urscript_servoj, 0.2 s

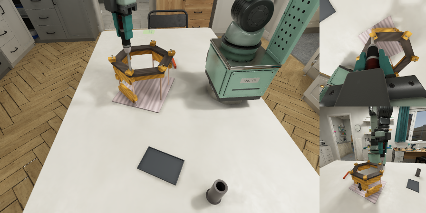R joints 1 25 18 94 -8 63 -29, 477 72 355, 0 0 -100, 74 -68 0, 30. Camera 395 648 584, -4 -70 -72, -100 7 -1
servoj([0.0188, 0.4388, 0.3085, 1.6364, -0.1462, 1.0928, -0.4992])
rq_move(174)

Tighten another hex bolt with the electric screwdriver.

servoj([0.0205, 0.4330, 0.3052, 1.6153, -0.1410, 1.1186, -0.4914])
rq_move(255)
